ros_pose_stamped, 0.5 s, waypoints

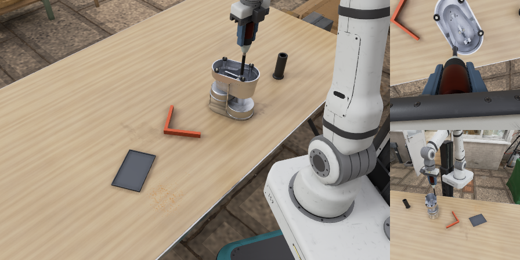R 110 -459 1098, -1 0 -100, -93 -37 1, 37. Base. Camera 508 372 1679, -19 -65 -74, -96 27 1
pose: {position: {x: 0.1095, y: -0.4587, z: 1.0982}, orientation: {x: 0.826, y: -0.563, z: -0.002, w: 0.004}}
gripper: {position: 0.0369}
base: {forward: 0.0000, left: 0.0000, turn_left: 0.000}

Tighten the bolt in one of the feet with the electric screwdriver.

pose: {position: {x: 0.1056, y: -0.4516, z: 1.0923}, orientation: {x: 0.830, y: -0.558, z: -0.002, w: 0.004}}
gripper: {position: 0.0002}
base: {forward: 0.0000, left: -0.0001, turn_left: 0.000}
